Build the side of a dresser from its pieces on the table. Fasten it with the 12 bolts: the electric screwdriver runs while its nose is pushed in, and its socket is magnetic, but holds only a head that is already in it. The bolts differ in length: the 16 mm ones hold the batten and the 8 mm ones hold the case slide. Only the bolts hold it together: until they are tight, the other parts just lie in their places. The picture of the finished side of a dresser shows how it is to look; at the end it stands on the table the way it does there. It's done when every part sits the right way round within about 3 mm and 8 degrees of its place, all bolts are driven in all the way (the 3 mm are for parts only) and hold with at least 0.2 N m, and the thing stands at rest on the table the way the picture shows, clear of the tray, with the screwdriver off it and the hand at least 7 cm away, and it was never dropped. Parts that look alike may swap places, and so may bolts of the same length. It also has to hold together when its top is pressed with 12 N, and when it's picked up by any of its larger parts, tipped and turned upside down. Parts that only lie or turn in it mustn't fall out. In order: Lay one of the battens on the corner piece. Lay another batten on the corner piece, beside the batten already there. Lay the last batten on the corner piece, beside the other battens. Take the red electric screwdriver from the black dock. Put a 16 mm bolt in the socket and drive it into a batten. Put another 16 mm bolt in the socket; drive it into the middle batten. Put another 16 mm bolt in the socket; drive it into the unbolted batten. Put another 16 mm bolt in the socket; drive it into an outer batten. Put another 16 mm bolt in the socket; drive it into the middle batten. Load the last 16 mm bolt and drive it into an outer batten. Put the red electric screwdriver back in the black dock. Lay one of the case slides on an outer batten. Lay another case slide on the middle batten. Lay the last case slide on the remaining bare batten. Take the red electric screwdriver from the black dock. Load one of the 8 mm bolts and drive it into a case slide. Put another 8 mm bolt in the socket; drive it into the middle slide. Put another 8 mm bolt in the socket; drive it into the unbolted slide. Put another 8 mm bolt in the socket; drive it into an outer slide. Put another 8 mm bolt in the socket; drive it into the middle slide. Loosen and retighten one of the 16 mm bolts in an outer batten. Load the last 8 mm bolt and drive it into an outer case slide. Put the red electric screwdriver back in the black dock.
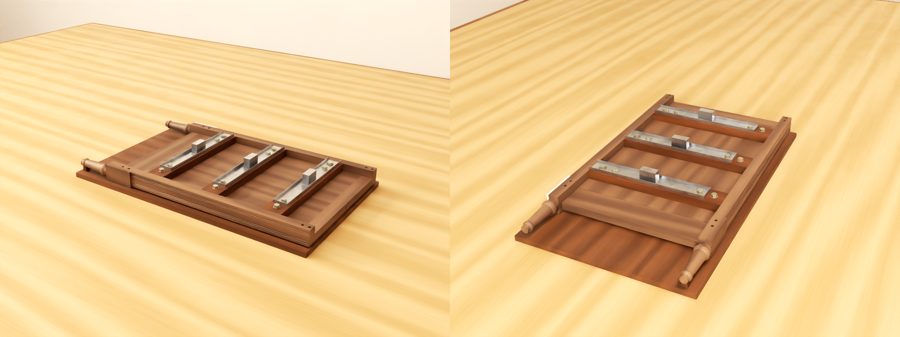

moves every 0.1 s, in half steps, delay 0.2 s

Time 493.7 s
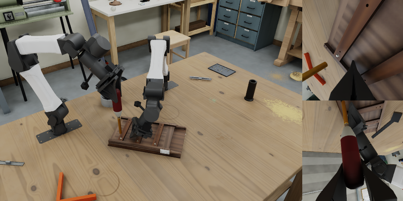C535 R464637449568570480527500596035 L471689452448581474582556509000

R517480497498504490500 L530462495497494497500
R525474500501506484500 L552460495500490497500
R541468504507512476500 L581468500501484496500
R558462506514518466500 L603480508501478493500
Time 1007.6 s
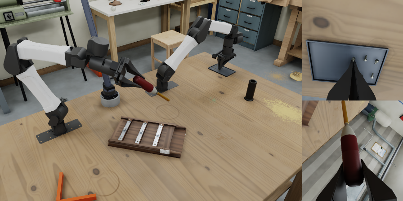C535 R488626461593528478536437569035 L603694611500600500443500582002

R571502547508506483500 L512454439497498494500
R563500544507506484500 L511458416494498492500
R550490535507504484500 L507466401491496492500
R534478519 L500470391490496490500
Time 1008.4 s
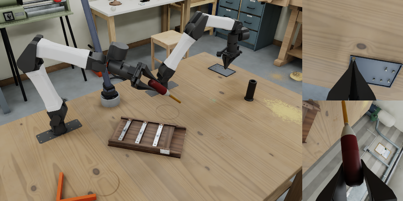C535 R502637471592531475539435565035 L605680585508600494441509580002

L467484387486498495500
L462490393486498495500
L455494397486496497500
L448494402486496497500
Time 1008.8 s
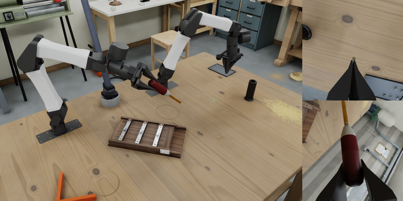C535 R502637471592531475539435565035 L600675564512598486440518578002

L445492405484498499500
L443496400483498500500
L445502399484498502500
L443504398483498503500
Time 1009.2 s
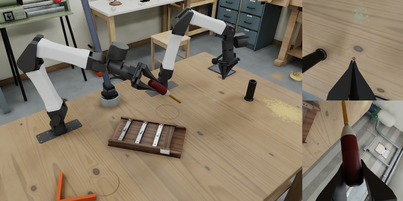C535 R502637471592531475539435565035 L590674545514596477439526575002

L440504398482498505500
L433504399483500506500
L429502403483500509500
L424504409482500510500
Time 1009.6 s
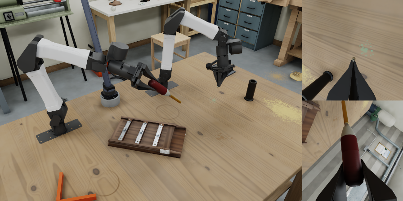C535 R502637471592531475539435565035 L580674525512594467438533571002

L419508414483500512500
L415512421485502513500
L414514431486502514500
L409512439488502516500
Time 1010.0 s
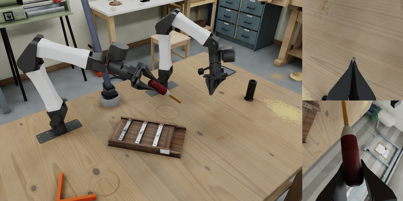C535 R502637471592531475539435565035 L565674507506590457436537568002

L399510444488502519500
L403506453489504517500
L413502463490504516500
L430492471493502513500
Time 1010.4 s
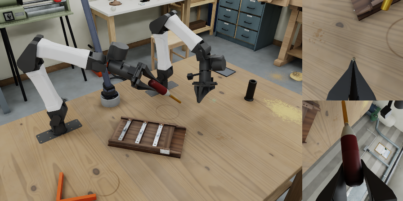C535 R502637471592531475539435565035 L548677495496586449434536566002

L446484478496500510500
L466480486
L480482492
L490488496
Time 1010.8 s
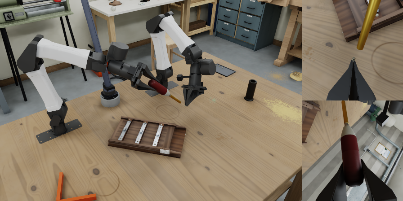C535 R502637471592531475539435565035 L534675489488583445432533566002

hold
hold
hold
hold
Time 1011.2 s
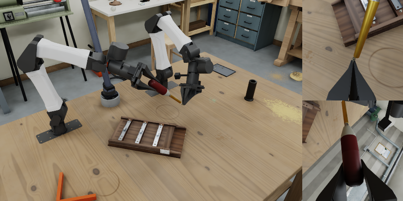C535 R502637471592531475539435565035 L532673488488583445432533565002

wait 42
L500498500
L497494500
L496492501
L496492501
L496492501
L496494501
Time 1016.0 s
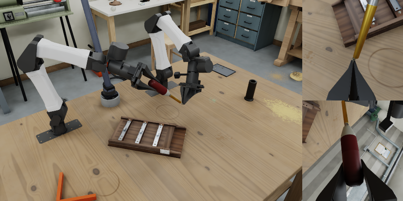C535 R502637471592531475539435565035 L531672488488583445432533565002

L497494500
L499494499500500500500
hold
L499496501
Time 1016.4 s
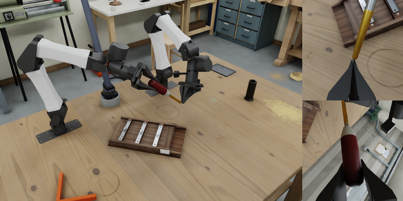C535 R502637471592531475539435565035 L531671488487583445432533565002

L499498501
L499500499
hold
L500498500
L500496500494494497500
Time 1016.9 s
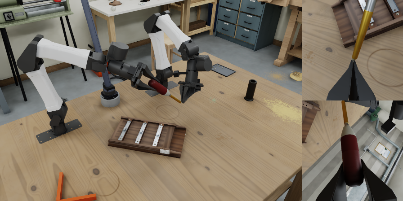C535 R502637471592530475539435565035 L531671488488583445432533565002

L497498497489488495500
L499498496491492497500
L499498499503506503500
L499496499513518510500
L496496499516522512500
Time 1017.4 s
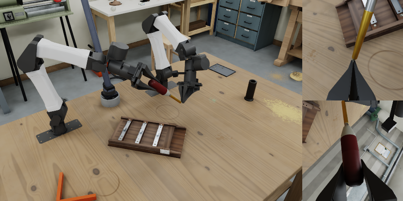C535 R502637471592530475539435565035 L531671489492581442429537560002

L497496497507512507500
L499498499494496497500
L499498499489490495500
L501498499491492497500
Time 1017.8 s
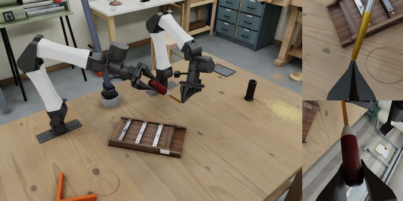C535 R502637471592530475539435565035 L530671488483585450434528570002

hold
L499498499
hold
hold
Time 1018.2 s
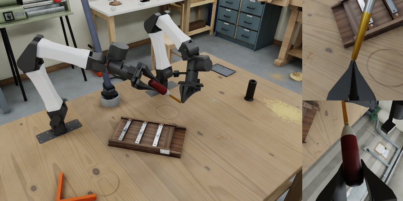C535 R502637471592530475539435565035 L530670488487583445432533566002

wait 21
L504500501
hold
hold
L501498499
L500498500
L500496500
L500498497
R514462500
hold
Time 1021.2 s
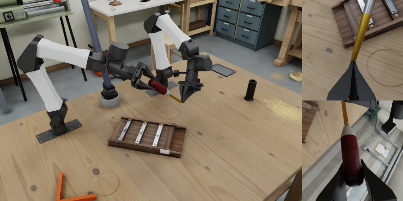C535 R502637471592530475539435565035 L530670488487583445432533565002

L500498500499498499500
L500500500493492496500
L499500499490490496500
L500498500504504504500
L501496501517518508500
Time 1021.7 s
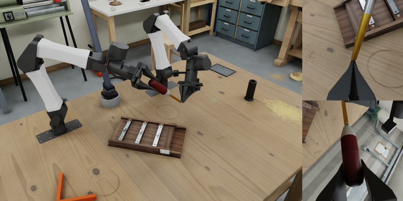C535 R502637471592530475539435565035 L530670488490581443430535562002

L499498501510512504500
L497500500496498499500
L497500500
hold
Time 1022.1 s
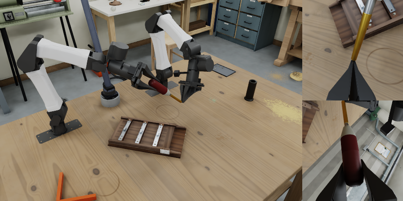C535 R502636471592530475539434565035 L530670488486584448433531568002

hold
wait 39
L499500501499500501514
L499500501499500501509
L497500500
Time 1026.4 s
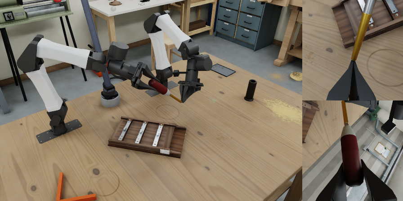C535 R502636471592530475539435565035 L530670488488583445432533565002

hold
hold
hold
hold
hold
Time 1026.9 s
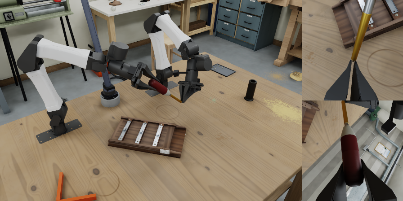C535 R502636471592530475539435565035 L530670488488583445432533565011

L499498501
L500494506500500500500
L503490508
L507484510501504501500
R517462500497498489500 L510482501506508503503
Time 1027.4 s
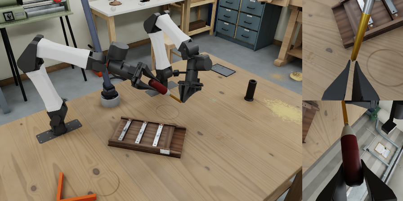C535 R502636471592530475539435565035 L530670489487583445432533565011

R521462501489492497500 L510482487509512506500
R527464504479484507500 L502490463511516508497
R531466505469476517500 L491502435514522508500
R533468504461466523500 L475516414517526508500
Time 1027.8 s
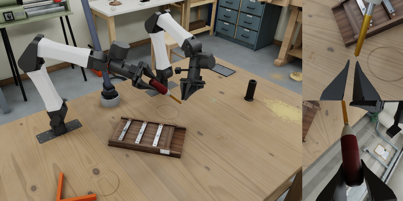C535 R503636471592532476540439568035 L532666489484584448434530569014

R528468502458460526500 L463528406519528510497
R521470501458456529500 L455538406520528508500
R516472498461454529500 L445544407521528507500
R513480496466456523500 L438550415521526504497
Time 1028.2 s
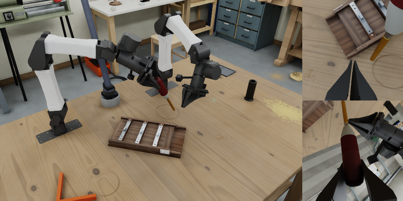C535 R506636472586549485534467588035 L528668474472588461445519581005

R513488490473460516500 L438558426520522503500
R514496488480470509500 L447564443517518503500
R518502487487482502500 L461560462513512501500
R520502488494490497500 L474550481507508501500
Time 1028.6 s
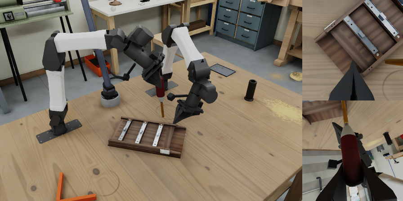C535 R506635471575566495511495599035 L517678457464591478460506591000

R518500490498496493500 L487536493503504500500
R518496493 L496522499
hold
L500506500
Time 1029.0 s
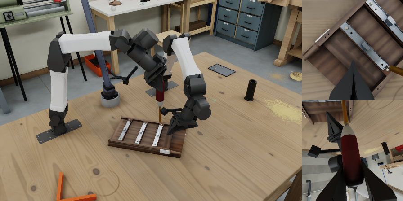C535 R506639469571570498503501600035 L512687453462591486465500594000

hold
hold
hold
hold
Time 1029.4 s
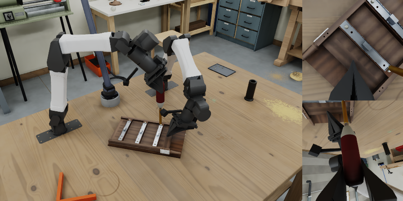C535 R507640468571570497503500600035 L512689453462591486465500594000

hold
hold
hold
hold
R517484500
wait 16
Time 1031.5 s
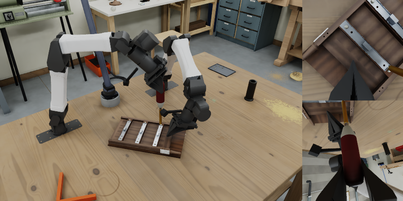C535 R507640468571570497503500600035 L512689453462591486465500594000

hold
hold
hold
hold
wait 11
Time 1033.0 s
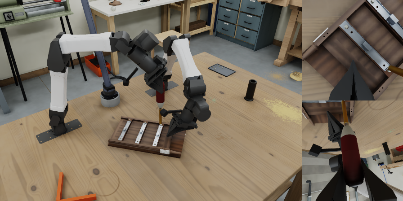C535 R507640468571570497503500600035 L512689453462591486465500594000

hold
hold
hold
hold
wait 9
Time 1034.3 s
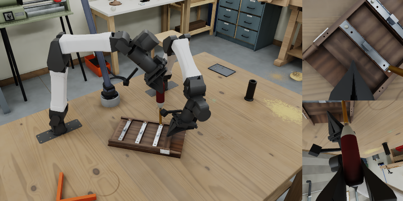C535 R507640468571570497503500600035 L512689453462591486465500594000

hold
hold
hold
hold
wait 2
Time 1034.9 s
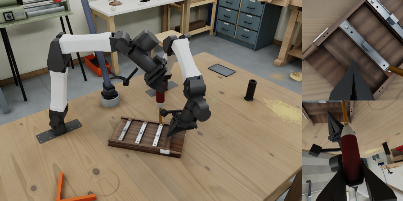C535 R507640468571570497503500600035 L512689453462591486465500594000

hold
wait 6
R516486498
R517492494
R517494494
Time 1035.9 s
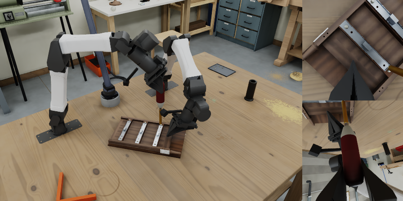C535 R507640468571570497503500600035 L512689453462591486465500594000

R515490496
R517488497
hold
R516486498
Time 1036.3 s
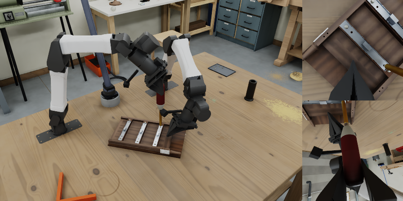C535 R507642467571571498503500600035 L512689453462591486465500594000

R516486498
R514488500
hold
hold
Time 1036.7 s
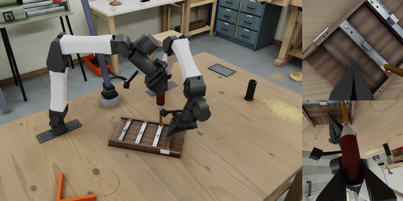C535 R507643467571570498503500600035 L512689453462591486465500594000

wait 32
R517480500
R517480503
R516478501
R514480497
hold
